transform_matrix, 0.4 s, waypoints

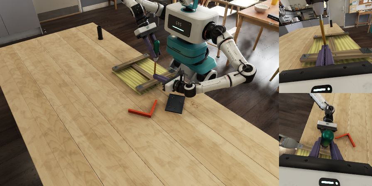R 439 123 240, -6 61 -79, 99 10 0, 32. L 439 127 87, 7 -98 -18, -100 -7 0, 2. Base. Camera 1138 889 839, -46 -61 -65, -80 60 -1
right matrix: -0.080 0.995 -0.061 0.439 0.785 0.101 0.611 0.123 0.614 0.000 -0.789 0.240; gripper: 0.032
left matrix: 0.013 -0.998 0.067 0.439 -0.181 -0.068 -0.981 0.127 0.983 0.001 -0.181 0.087; gripper: 0.002
base: 0.000 0.000 0.000

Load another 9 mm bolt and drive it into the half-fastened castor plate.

right matrix: -0.089 0.994 -0.069 0.440 0.784 0.112 0.611 0.122 0.615 0.000 -0.789 0.232; gripper: 0.000
left matrix: 0.008 -0.998 0.068 0.439 -0.181 -0.069 -0.981 0.127 0.983 -0.005 -0.181 0.089; gripper: 0.000
